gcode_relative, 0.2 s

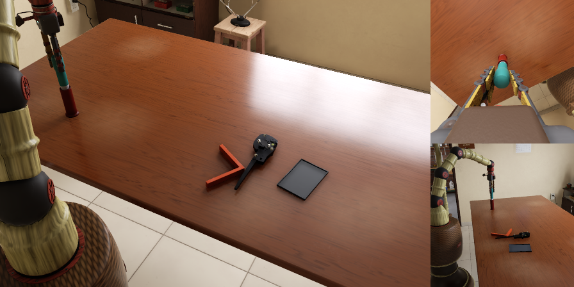R 275 603 209, -1 0 -100, 0 -100 0, 37. Base. Camera 56 -720 901, 41 64 -65, 84 -54 0

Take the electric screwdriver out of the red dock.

G91 G1 X0.3 Y0.1 Z0.6 A0.0 B0.0 C0.0 S20.5
